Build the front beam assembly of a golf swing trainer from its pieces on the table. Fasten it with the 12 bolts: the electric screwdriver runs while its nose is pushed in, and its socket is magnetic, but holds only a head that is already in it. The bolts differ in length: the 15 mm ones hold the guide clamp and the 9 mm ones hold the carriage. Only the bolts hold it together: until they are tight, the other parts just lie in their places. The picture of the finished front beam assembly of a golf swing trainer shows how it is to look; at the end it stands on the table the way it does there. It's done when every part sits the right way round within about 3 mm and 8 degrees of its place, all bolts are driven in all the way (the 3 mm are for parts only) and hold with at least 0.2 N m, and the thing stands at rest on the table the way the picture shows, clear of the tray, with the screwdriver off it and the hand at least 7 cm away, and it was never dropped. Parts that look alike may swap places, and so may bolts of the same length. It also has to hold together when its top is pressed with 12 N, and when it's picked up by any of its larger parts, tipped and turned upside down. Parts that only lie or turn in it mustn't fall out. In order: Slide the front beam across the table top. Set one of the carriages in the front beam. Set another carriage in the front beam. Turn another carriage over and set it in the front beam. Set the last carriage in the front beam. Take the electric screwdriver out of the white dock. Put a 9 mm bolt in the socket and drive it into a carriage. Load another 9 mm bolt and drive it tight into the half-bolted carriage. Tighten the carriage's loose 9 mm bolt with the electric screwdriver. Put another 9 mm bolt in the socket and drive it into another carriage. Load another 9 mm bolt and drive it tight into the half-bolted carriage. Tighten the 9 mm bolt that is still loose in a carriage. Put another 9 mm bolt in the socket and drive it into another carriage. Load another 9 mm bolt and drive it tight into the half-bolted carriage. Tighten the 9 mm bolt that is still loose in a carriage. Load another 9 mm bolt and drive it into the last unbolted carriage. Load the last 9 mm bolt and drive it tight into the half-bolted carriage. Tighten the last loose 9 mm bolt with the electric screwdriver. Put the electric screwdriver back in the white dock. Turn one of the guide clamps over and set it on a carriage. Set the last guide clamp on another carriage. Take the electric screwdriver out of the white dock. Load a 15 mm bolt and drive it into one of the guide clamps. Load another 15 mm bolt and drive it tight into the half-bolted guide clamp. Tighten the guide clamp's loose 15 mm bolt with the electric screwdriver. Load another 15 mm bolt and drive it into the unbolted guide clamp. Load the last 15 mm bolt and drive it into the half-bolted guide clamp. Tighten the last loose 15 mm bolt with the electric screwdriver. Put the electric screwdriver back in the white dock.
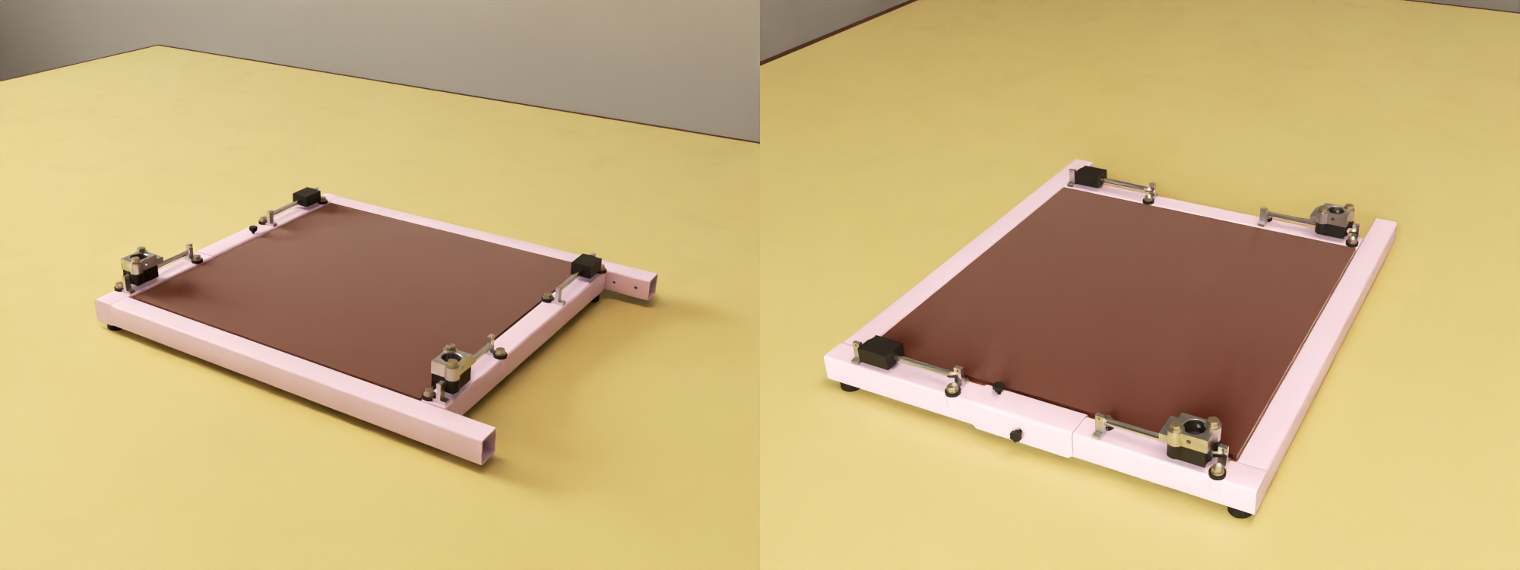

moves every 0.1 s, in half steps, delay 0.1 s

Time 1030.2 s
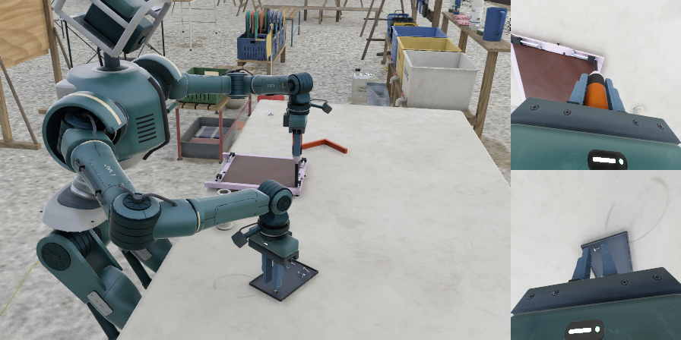C523 R512674492500600500431500572019e449610451 L533647620500600501484501401030e485608675

hold
hold
hold
hold
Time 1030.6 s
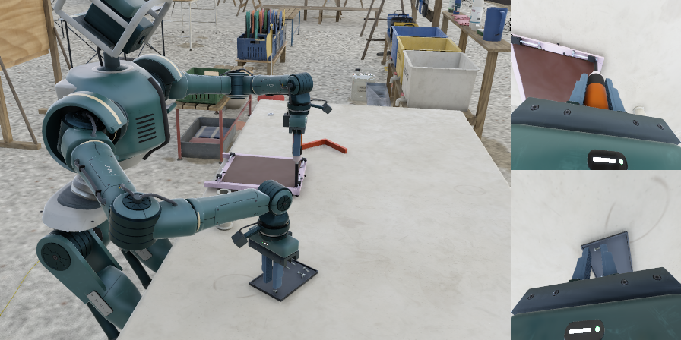C523 R512674492500600500431500572019e449610451 L533647620500600501484501401030e485608675

L500514500
hold
hold
hold
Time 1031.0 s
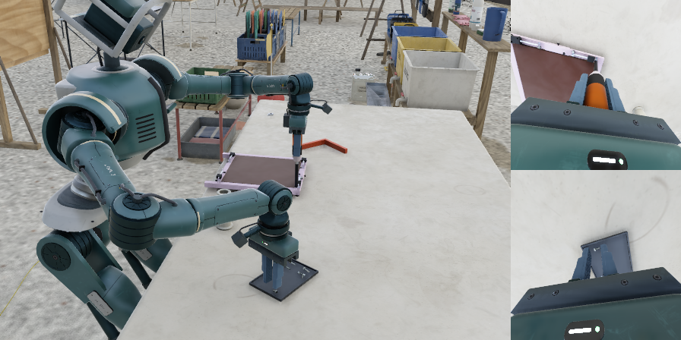C523 R512674492500600500431500572019e449610451 L533647620500600500485500401030e485608675

hold
hold
hold
hold
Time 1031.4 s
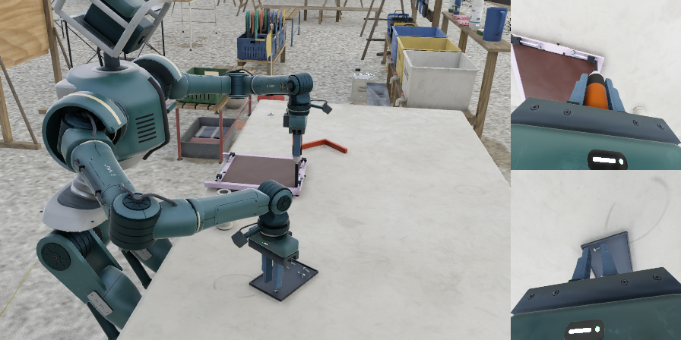C523 R512674492500600500431500572019e449610451 L533647620500600501484501401030e485608675

Le497524496
hold
hold
hold
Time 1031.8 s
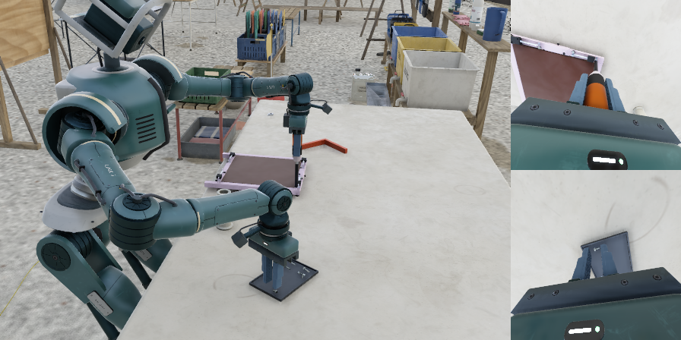C523 R512674492500600500430500572019e449611451 L533647620500600500484500401030e485610675

L502512501
L502506501500498500500
L500496500500494500500e501490503
L500486500500494500500e503480504
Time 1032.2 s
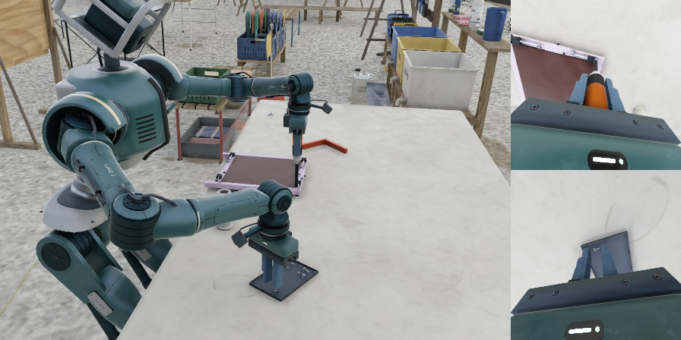C523 R512674492500600500431500572019e449611451 L533646620500600500485500401030e486609675

L501478498500496500500
L502470501e502478501
L502472505
L506484522e493476512
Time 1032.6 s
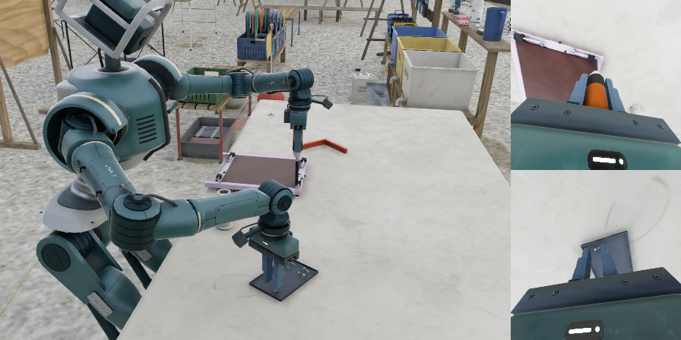C523 R512673492500600500431500572019e449610451 L534642620500600500488500401030e486605675

L512496536500502500500
L517500548500504500500
L520500556500506500500
L518502551
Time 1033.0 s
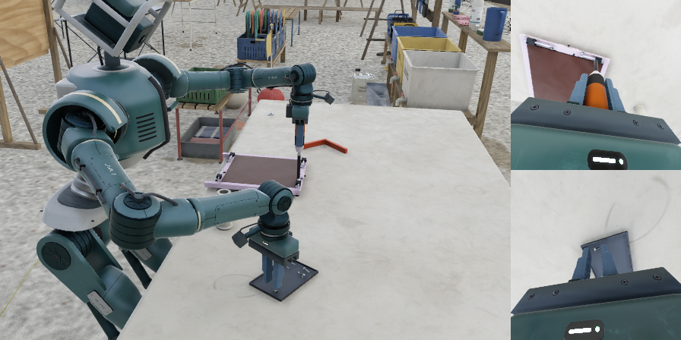C523 R512674492500600500430500572019e449610451 L536641629500600500486500401030e483603679

L513506539500502500500
L507508524500502500500
L504506509
hold
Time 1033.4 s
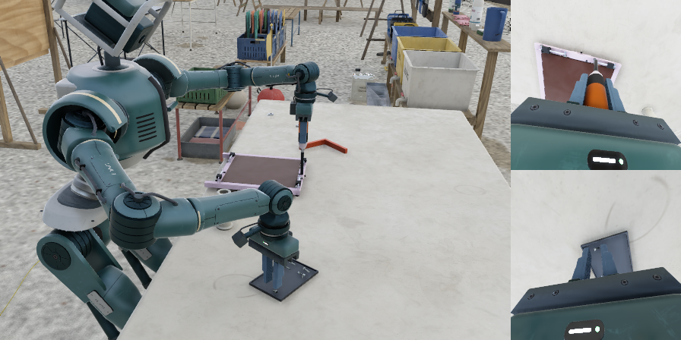C523 R512674492500600500430500572019e449610451 L539643636500600500484500401030e481603681

L498500499
hold
hold
hold
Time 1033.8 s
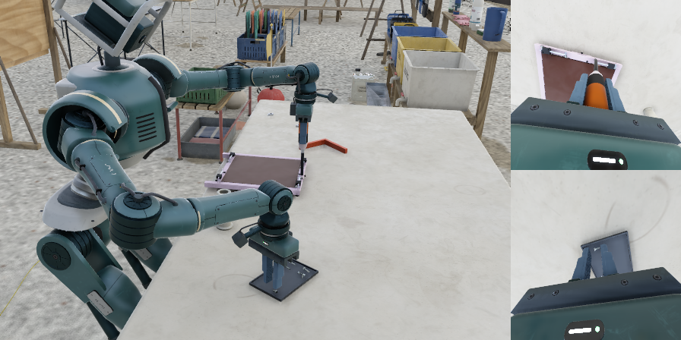C523 R512674492500600500431500572019e449610451 L539643636500600500484500401030e481603681

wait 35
L500502500
L501506503
hold
hold
hold
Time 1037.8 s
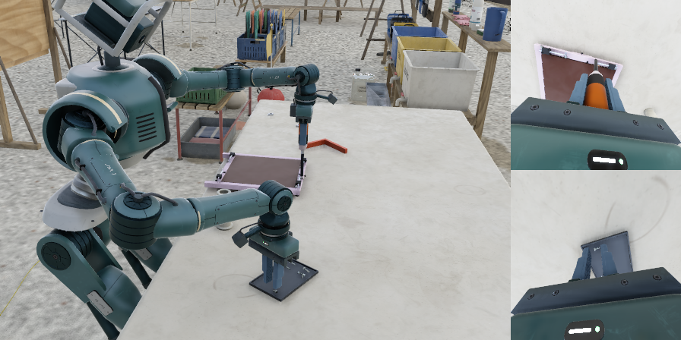C523 R512674492500600500431500572019e449610451 L539644636500600500484500401030e481603681

L500500500
hold
hold
L500500500
hold
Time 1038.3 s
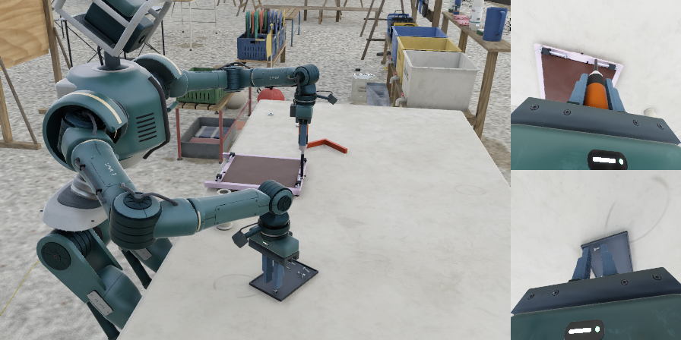C523 R512674492500600500431500572019e449610451 L539644636500600500484500401030e481604681

L500500500
L499500502
L497500501
hold
L498500499
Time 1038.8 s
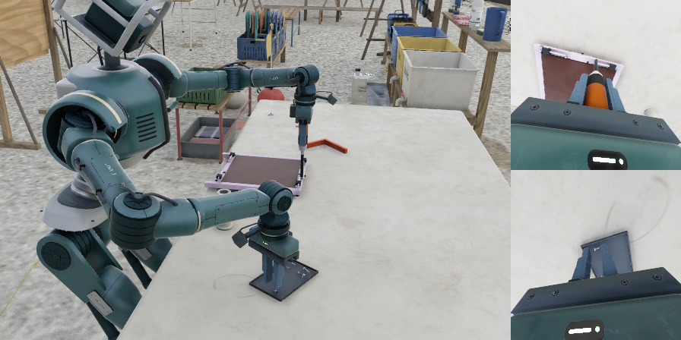C523 R512674492500600500431500572019e449610451 L539645637500600500484500401030e481604682

L499500497
L499500497
L500502496
L501502498
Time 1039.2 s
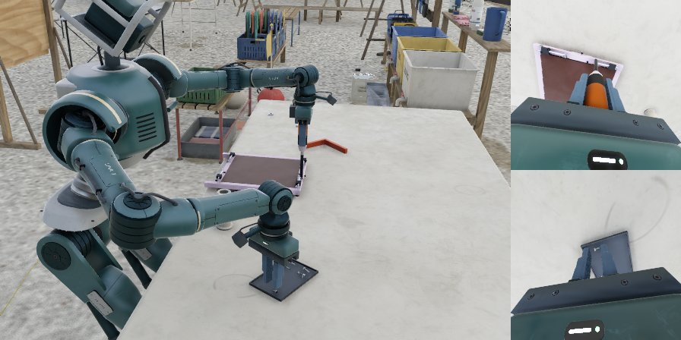C523 R512674492500600500431500572019e449610451 L539645636500600500484500401030e481604681

L500500500
hold
L499498502
hold
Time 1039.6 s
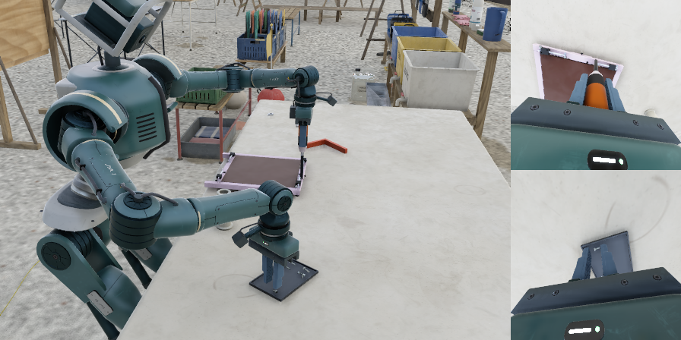C523 R512674492500600500431500572019e449610451 L539645636500600500484500401030e481604682

L500498500
hold
hold
Le500520496
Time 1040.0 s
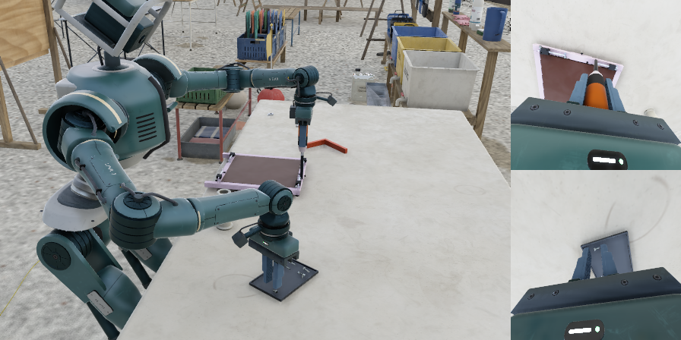C523 R512674492500600500431500572019e449610451 L539645636500600500484500401030e481604681

hold
L500500500
L500506500
L498512499
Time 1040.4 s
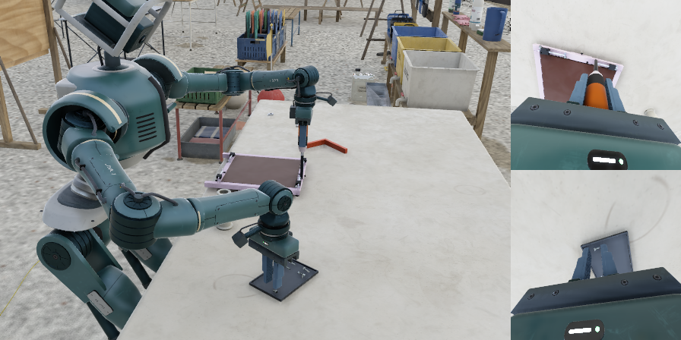C523 R512674492500600500431500572019e449610451 L539645636500600500484500401030e481607681

L498516499
hold
L500512500
hold
